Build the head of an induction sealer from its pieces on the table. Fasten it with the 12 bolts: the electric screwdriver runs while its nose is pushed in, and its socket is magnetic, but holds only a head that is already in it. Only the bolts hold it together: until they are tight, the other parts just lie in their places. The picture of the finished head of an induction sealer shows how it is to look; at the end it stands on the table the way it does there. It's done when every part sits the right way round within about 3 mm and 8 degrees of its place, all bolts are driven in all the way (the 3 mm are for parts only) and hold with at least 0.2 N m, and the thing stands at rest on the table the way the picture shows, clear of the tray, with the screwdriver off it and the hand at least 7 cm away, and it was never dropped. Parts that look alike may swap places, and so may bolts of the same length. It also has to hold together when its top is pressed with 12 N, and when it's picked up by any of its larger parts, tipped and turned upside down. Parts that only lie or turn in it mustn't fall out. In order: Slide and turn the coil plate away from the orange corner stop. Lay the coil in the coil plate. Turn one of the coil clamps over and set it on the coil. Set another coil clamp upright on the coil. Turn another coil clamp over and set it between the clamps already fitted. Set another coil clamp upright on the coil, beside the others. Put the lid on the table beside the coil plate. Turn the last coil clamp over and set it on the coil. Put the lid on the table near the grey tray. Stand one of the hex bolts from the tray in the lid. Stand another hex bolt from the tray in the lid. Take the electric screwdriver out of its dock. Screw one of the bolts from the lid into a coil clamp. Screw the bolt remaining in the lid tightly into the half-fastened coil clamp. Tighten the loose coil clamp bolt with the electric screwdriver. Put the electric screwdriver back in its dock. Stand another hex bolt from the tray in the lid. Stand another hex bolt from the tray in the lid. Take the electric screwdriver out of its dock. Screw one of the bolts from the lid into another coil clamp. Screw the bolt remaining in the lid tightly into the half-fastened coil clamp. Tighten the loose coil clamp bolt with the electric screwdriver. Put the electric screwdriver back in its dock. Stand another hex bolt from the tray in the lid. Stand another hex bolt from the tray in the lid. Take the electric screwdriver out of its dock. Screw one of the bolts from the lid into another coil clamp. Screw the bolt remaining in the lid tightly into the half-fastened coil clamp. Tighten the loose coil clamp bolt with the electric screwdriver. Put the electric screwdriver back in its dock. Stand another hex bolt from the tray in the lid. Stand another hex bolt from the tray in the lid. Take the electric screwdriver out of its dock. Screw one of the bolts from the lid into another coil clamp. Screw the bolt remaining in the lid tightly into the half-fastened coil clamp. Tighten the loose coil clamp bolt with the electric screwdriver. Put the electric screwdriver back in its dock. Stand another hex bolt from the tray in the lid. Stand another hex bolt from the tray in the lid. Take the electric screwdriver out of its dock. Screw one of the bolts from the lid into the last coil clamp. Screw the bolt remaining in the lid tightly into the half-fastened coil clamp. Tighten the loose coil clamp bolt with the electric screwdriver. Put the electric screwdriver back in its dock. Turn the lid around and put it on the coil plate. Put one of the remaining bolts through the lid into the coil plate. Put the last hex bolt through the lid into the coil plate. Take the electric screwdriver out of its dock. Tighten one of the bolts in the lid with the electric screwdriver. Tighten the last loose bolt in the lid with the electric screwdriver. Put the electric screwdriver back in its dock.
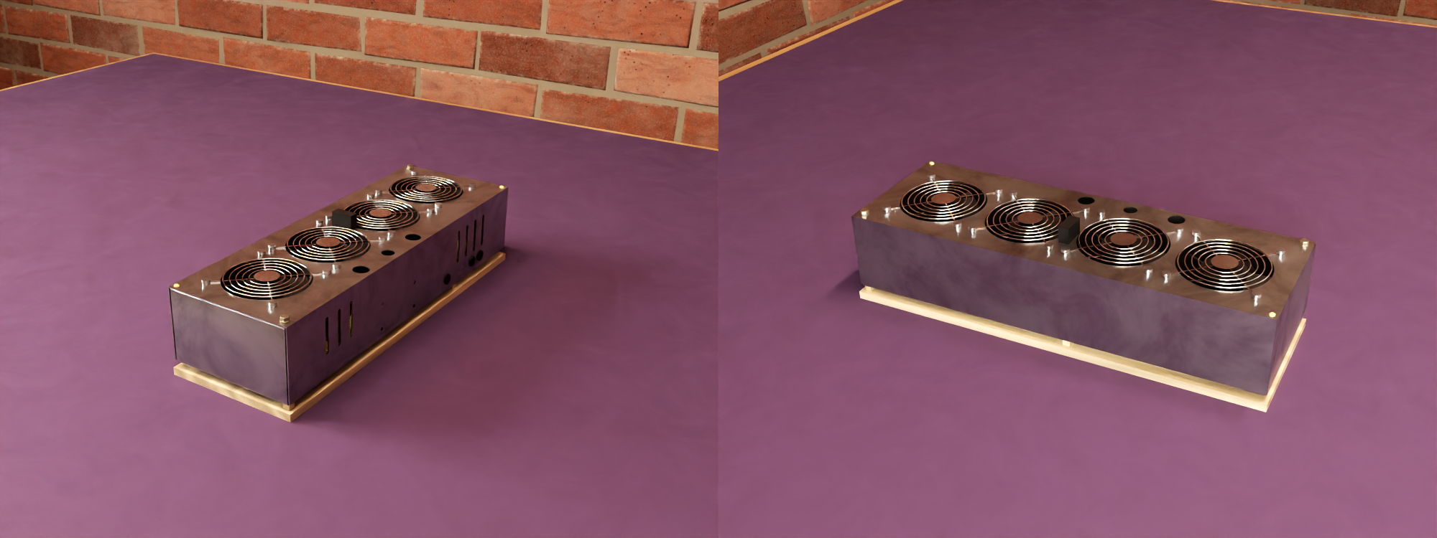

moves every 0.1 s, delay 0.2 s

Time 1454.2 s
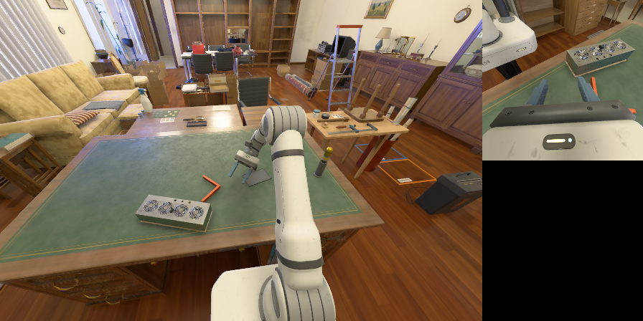C542 R502641374451553431414484549060e531554343

R548493517512502496500
R548493518513502495500
R548493517513502495500
R548492517512502495500
R548491517512501494500
